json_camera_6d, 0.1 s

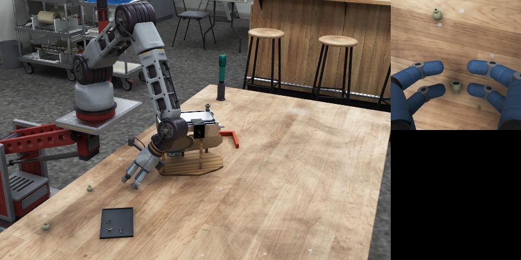R -222 170 1582, -60 69 41, 16 -40 90, 30, tips 18 -23 131, 18 23 131, -18 23 130, -18 -23 130. Base. Camera 825, 2 -92 -40
{"arm": {"position": [-0.222, 0.170, 1.582], "rotation": [-0.781, -0.612, -0.129, 0.160, -0.395, 0.905], "gripper": 0.030, "thumb": [0.018, -0.023, 0.131], "index": [0.018, 0.023, 0.131], "middle": [-0.018, 0.023, 0.130], "ring": [-0.018, -0.023, 0.130]}, "base": [0.000, 0.000, 0.000]}

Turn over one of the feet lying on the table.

{"arm": {"position": [-0.222, 0.174, 1.584], "rotation": [-0.915, -0.403, -0.014, 0.159, -0.394, 0.905], "gripper": 0.030, "thumb": [0.018, -0.023, 0.131], "index": [0.018, 0.023, 0.131], "middle": [-0.018, 0.024, 0.131], "ring": [-0.018, -0.024, 0.131]}, "base": [0.000, 0.000, 0.000]}
